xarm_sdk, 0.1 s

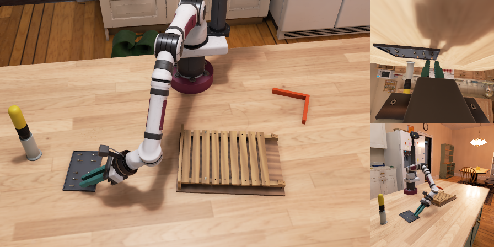R 442 -371 35, -14 -81 -58, 98 -17 0, 11. Camera 1131 -171 995, -67 9 -74, 13 99 0
arm.set_servo_cartesian([442.2, -370.6, 35.0, 180.0, 54.8, 80.0])
arm.set_gripper_position(119)

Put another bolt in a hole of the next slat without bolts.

arm.set_servo_cartesian([440.5, -374.5, 34.0, 178.2, 54.8, 78.6])
